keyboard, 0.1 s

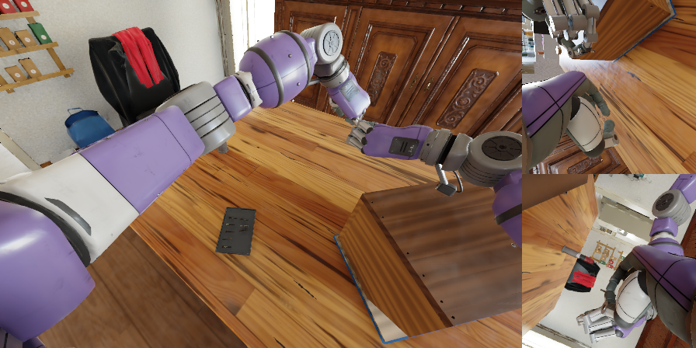R 231 276 409, -14 23 96, -99 0 -14, 0, tips 18 40 106, 19 53 108, 7 43 70, -10 41 62. L 233 300 513, 29 75 60, -69 -28 67, 2, tips 18 -34 106, 18 -59 108, 6 -43 74, -10 -40 66. Base. Head 28 46. Camera 555, 0 72 70, 100 0 0

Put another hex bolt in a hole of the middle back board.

B -1 -16 -0.6
